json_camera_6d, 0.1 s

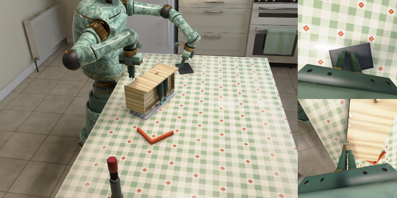R -88 -123 1585, 4 84 54, 96 12 -26, 6. L 221 -231 2065, -30 76 58, 26 -53 81, 17. Base. Camera 1723, -4 -84 -54
{"right": {"position": [-0.088, -0.123, 1.585], "rotation": [0.281, -0.524, 0.804, 0.959, 0.120, -0.257], "gripper": 0.006}, "left": {"position": [0.221, -0.231, 2.065], "rotation": [-0.920, -0.390, 0.037, 0.256, -0.526, 0.811], "gripper": 0.017}, "base": [0.000, 0.000, 0.000]}

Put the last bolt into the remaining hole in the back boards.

{"right": {"position": [-0.088, -0.119, 1.588], "rotation": [0.282, -0.524, 0.804, 0.959, 0.122, -0.257], "gripper": 0.006}, "left": {"position": [0.217, -0.225, 2.069], "rotation": [-0.917, -0.397, 0.047, 0.268, -0.525, 0.808], "gripper": 0.012}, "base": [0.000, 0.000, 0.000]}
